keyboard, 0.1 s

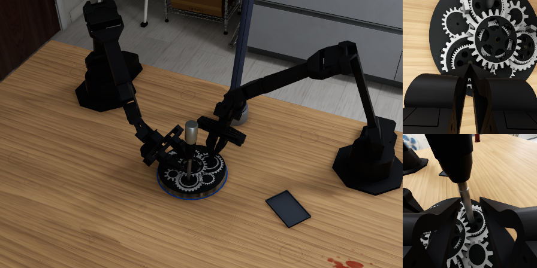R -58 1140 1095, 74 47 -49, -59 9 -80, 30. L 15 1187 1178, -29 92 -27, -88 -15 45, 0. Camera 1231, -1 68 73, 100 1 0

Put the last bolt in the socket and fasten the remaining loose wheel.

R> x4 L> x1
